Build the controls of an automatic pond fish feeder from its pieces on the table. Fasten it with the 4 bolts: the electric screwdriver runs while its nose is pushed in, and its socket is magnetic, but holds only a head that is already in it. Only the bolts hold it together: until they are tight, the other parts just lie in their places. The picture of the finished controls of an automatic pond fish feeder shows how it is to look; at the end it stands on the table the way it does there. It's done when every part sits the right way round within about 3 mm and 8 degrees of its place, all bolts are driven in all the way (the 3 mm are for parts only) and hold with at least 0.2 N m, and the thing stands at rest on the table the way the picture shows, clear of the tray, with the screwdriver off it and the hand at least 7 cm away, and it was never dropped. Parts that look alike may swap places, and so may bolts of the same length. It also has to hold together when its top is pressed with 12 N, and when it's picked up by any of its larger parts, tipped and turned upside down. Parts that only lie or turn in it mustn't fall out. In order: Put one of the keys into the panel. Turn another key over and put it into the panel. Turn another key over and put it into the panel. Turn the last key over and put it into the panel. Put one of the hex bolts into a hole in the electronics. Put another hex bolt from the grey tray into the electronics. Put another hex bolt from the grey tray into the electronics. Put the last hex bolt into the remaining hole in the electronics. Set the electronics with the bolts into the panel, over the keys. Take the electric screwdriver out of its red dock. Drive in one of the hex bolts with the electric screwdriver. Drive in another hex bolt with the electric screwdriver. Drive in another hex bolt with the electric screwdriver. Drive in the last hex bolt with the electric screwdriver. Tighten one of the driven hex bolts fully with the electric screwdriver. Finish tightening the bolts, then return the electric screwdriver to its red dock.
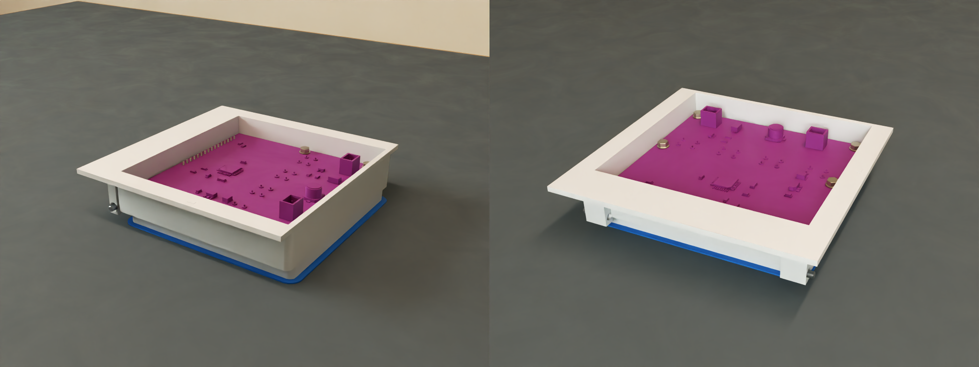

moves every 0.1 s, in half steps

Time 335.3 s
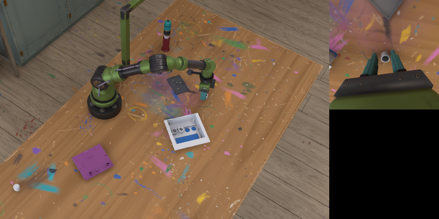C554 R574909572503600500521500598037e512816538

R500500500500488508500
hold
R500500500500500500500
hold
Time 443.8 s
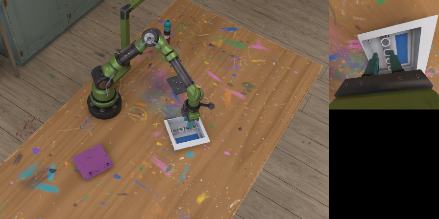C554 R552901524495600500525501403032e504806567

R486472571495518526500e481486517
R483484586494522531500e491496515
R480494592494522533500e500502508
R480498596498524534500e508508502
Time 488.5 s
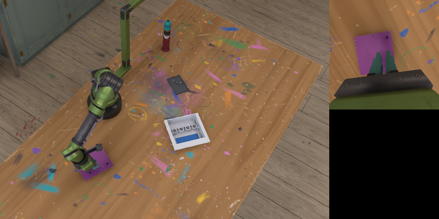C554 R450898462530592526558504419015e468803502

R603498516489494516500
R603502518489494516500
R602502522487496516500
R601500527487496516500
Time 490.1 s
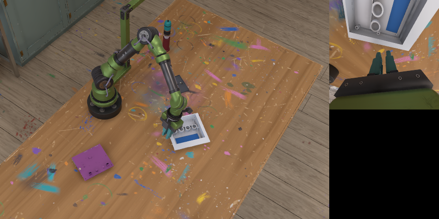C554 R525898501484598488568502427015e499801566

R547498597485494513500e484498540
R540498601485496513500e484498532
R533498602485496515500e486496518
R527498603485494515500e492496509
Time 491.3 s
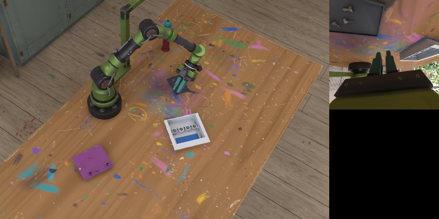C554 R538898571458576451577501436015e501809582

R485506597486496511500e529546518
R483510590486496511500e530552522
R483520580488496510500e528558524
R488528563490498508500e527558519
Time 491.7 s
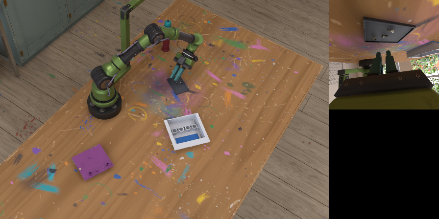C554 R535900589455568442579500438015e507820586

R493530535495498505500e523546506
R498526510
R500514500e512512492
hold
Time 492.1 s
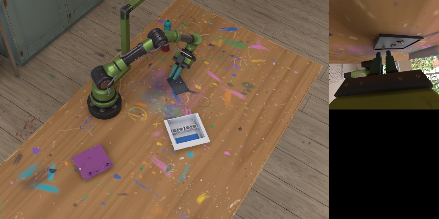C554 R534906596454564439579500439015e511827587

hold
R500500500500500500500
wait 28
R500506500500502500500
R502514498500504500500
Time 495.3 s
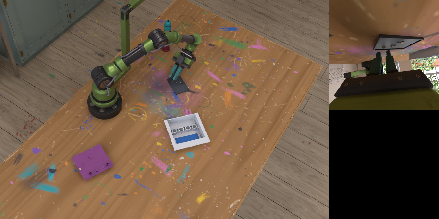C554 R534906596453564440579500439015e511828587

R502518498500506500500e514516489
R500512500
R500508500500502500500e510508490
R500506500
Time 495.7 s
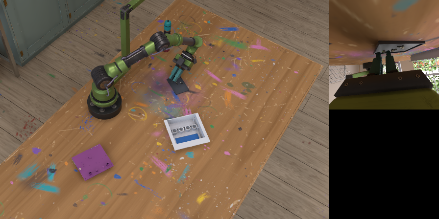C554 R534909596451564441577500436015e514830585

hold
hold
R500500500500500500492
hold
hold
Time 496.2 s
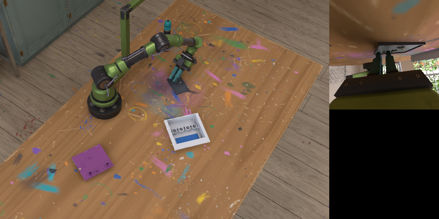C554 R534910596451564441577500436010e514831584

hold
hold
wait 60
R500498500e504502491
R500488498
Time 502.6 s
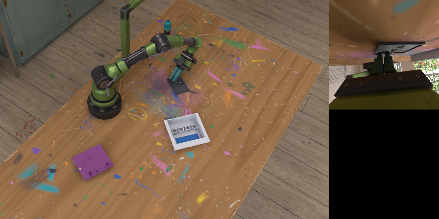C554 R534909596451564441577500436009e514831584

R501472494e502486480
R503452486502496498500
R508440469507490495500
R513446441512482492500
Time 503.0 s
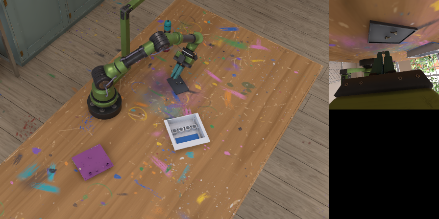C554 R535899590456568441580500441009e513823578

R518462418516476491500
R518478406518472491500
R519488400518470491500
R518494397520468492500
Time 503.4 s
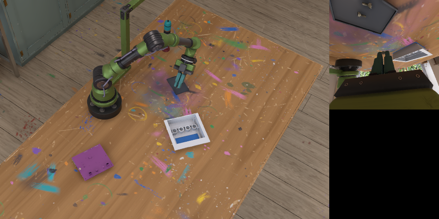C554 R539894569474578443591501459009e506807563

R514496397522468492500
R509498398523468494500
R505500397523468494500
R501502398523468496500
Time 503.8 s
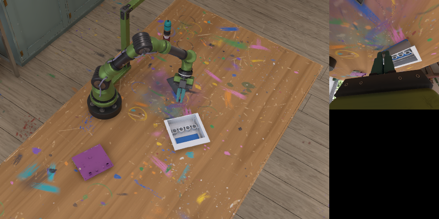C554 R541894547490588454599502483009e494796547

R496500402523468498500
R488500402522468500500
R478502400522468500500
R472500401524468503500
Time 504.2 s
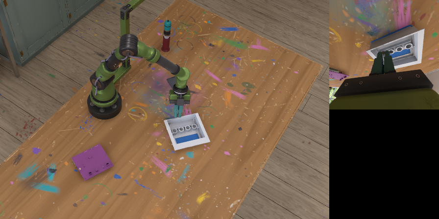C554 R538895528498594467600504505009e481790537

R466500400524468505500
R462500403522468504500e454496454
R457502408519468506500
R448500413519468508500
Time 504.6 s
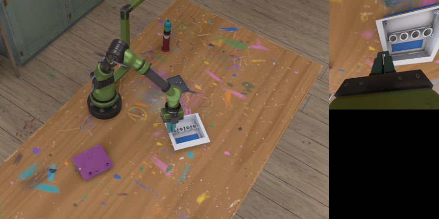C554 R529895505500599485595505532009e471789528

R439500417520468510500
R432500422520466512500
R430500430520466514500
R425498437519466516500
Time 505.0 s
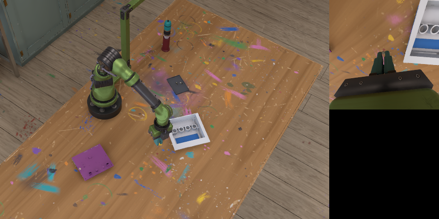C554 R516895490494600498585506552009e464790519

R420498442519466516500e471516462
R417500445517466518500
R414500449515466517500
R411500452515466519500
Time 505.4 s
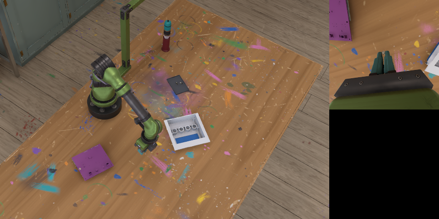C554 R495894477479597509566507574009e458793512

R411502456512468521500
R410504460510468520500
R409506464511470518500
R416516470509474518500
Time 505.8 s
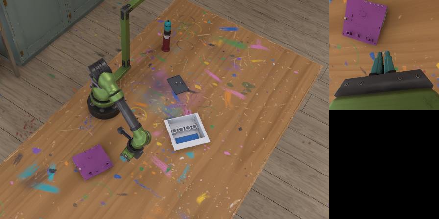C554 R476896468463592511547508588009e455795508

R430526474505478515500e503510486
R452538483504484511500
R475540491501492506500
R490530498
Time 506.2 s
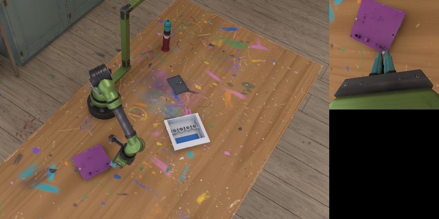C554 R467903465456589509537509592009e456799504

R498518502
R498510502
R500506500500498500500
hold
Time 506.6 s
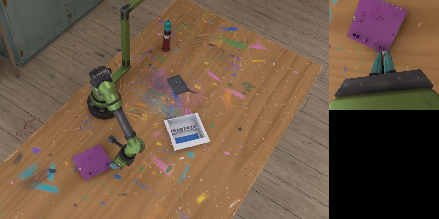C554 R466905465456589508536509593009e456800503

R502502500
hold
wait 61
R500502502502500500500
R500502502504500499500
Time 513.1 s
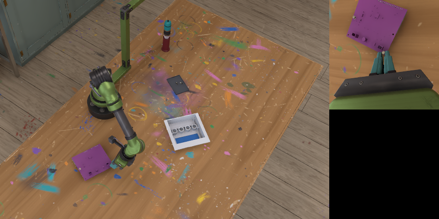C554 R467906465456589509536508593009e456800503

R500502502
R500502500
hold
R500502500498500500500
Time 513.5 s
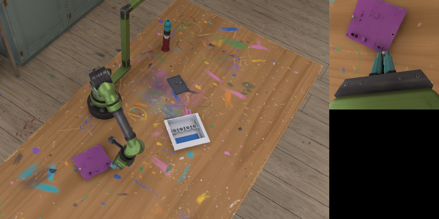C554 R467906465456589510536507593009e456800502

R500504500494500497500
R500504498493500495500
R502502498497500495500
R502500502503500496500
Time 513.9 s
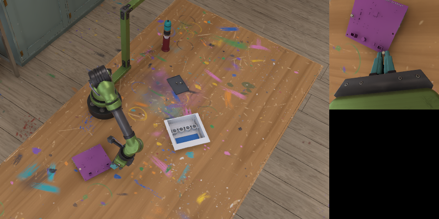C554 R467907465459591507537509593009e455799503

R500500502507500497500
R500498502508500500500
R500498502506500503500
R498500502503500507500
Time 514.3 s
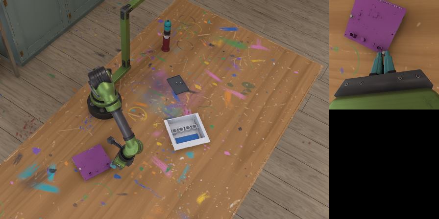C554 R467906466458590512537505593009e455800502

R498500500500500508500
R498500498497500507500
R500500498495500505500
R500500498493500503500
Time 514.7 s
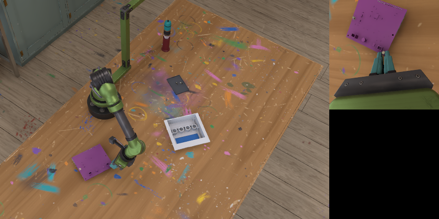C554 R466906465454588509537509593009e457801502

R500502498492500498500
R500502498493500495500
R502500498497500493500
R502500500499500494500
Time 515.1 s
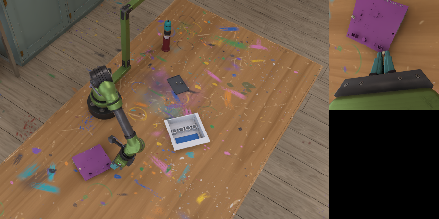C554 R467907465457590506537511592009e456799503

R500500500503500496500
R500500502508500502500
R500500502507500503500
R500500502504500503500
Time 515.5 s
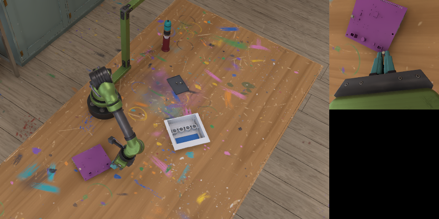C554 R467907465457590510537508593009e456800502

R498500502502500502500
hold
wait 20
R500502500
R500506500
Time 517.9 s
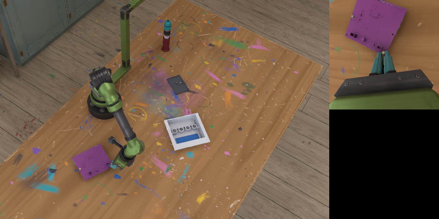C554 R467907466456589510537508593009e456800502

R500506500500500500506
hold
hold
hold
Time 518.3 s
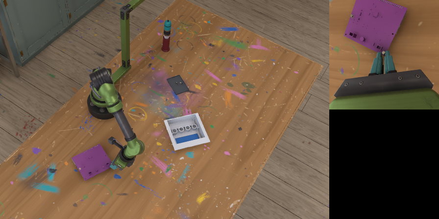C554 R466907466456589510537508593015e457801501

hold
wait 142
R502492500
R502480500
R517468505499502496503
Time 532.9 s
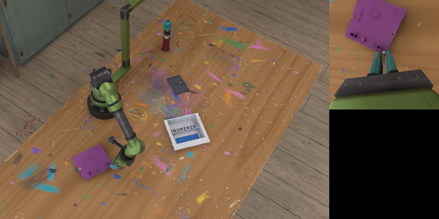C554 R467906466456589510537508593015e457800503

R542460516498506491500
R565464525494508487500
R582474528493510482500
R590486529492512478500
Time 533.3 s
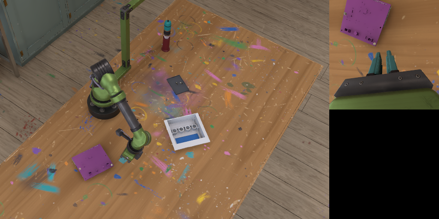C554 R480898470466593509542507590018e458795509

R596496533490514478500
R596502539488514477500
R595500547488512477500
R591498554488512477500
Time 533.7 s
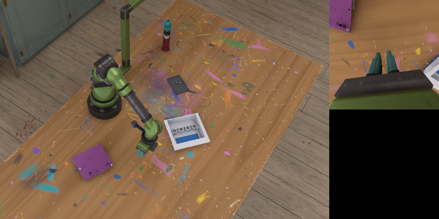C554 R500898479482598503552507585018e461793513

R589500558488514477500
R584504561486514477500
R577504566486514477500
R570502570486514477500
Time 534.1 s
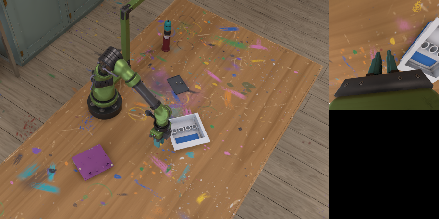C554 R517898491497600495560506580018e465790520

R562502579486514479500
R557500586485512481500e517486548
R552494589485512481500
R545494594483514481500
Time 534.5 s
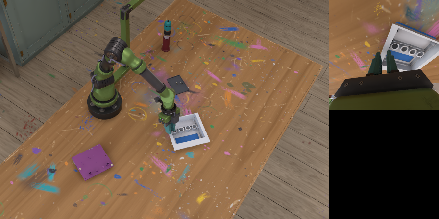C554 R531898511513598482569504572018e469787531

R540496597483514481500
R534500600483514482500
R527504601483514482500
R521506604483514482500
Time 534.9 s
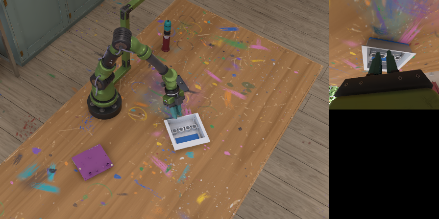C554 R539898532523592467576503565018e475786543

R517502605483514482500e542512537
R513500604483514484500
R505502601483514484500
R499504602481514484500
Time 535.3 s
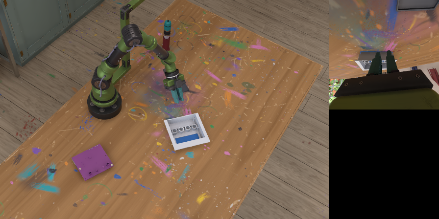C554 R542898555530583453583502556018e485790552

R498500604480512486500
R498500606482512488500
R496500603482512488500
R496510595482510488500e542554579
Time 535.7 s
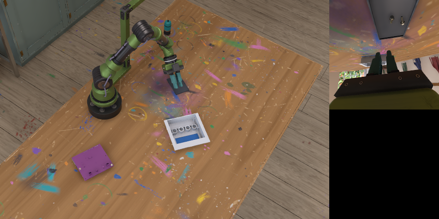C554 R541898578533572439588500548018e495799569

R494524584483510491500e546566568
R495532560489506494500e544562547
R498534530494502497500e535546517
R503526507
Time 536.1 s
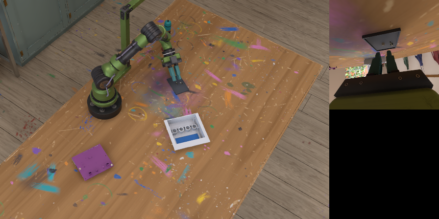C554 R540904591534564431590500544018e504811579

hold
hold
R500500500
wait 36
R500502500
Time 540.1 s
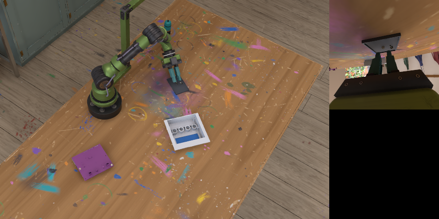C554 R540906591534564431590500544018e505812579

R498512500500502500500e513512494
R496518499
R498516500e516518493
R502510500
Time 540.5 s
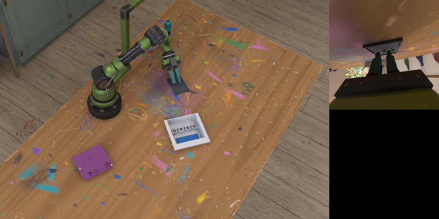C554 R540909591533564431590500543018e508815579

R502506498
hold
R500502498
R500500500500502500489
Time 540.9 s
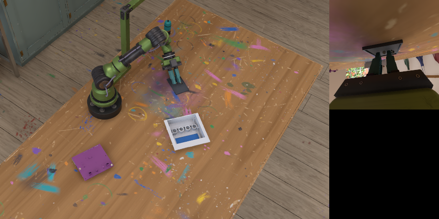C554 R540910591533564431590500543018e509816578

R500500500
hold
hold
hold
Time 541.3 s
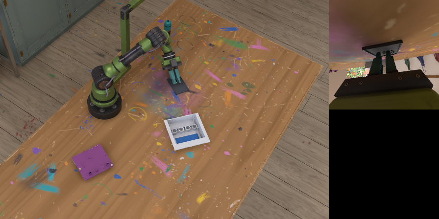C554 R540910591532564430591500542009e509816578

hold
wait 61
R500492500
R498480498
R498462489502498500500
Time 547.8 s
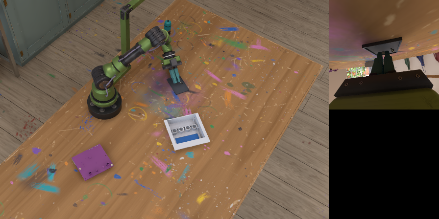C554 R540908591532564431591500542009e508815578

R499444473504498503500
R502442449509500504500
R503456421513500507500e466440410
R504472403517498507500
